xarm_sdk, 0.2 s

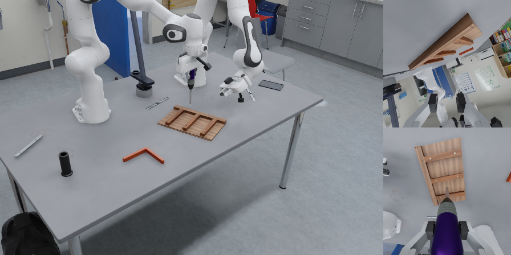R 425 -13 285, 1 1 -100, 18 -98 -1, 35. L 459 200 127, -9 -89 -44, 88 -27 38, 28. Camera 1582 -1088 986, -61 58 -54, 67 74 4
right.set_servo_cartesian([424.6, -13.0, 284.9, -179.6, -0.4, 10.2])
right.set_gripper_position(368)
left.set_servo_cartesian([459.1, 199.8, 127.2, 139.1, 54.3, 37.6])
left.set_gripper_position(295)

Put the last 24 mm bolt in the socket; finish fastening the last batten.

right.set_servo_cartesian([394.0, -53.8, 265.5, -180.1, 0.2, 10.2])
right.set_gripper_position(3)
left.set_servo_cartesian([455.9, 252.1, 122.3, 142.2, 36.9, 29.5])
